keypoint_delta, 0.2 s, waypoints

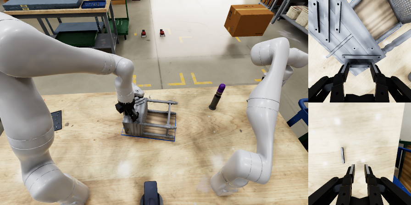R 693 756 648, 0 100 0, 100 0 -3, 24. L -125 658 453, 0 100 0, 69 0 -73, 52. Camera 821, 0 77 63, 100 0 0

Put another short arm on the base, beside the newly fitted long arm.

R500500500 L501504500494500506506500493
